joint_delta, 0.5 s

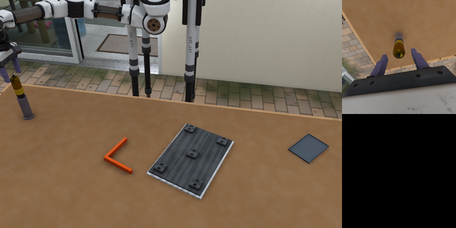R joints 85 99 -87 63 -83 97 -109, 621 -515 984, 0 1 -100, 100 -4 0, 64. Torso joints 620. Base. Camera 1552 299 1671, -75 -13 -64, -17 98 1

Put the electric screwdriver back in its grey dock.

R488531515470516533488500 B500500500
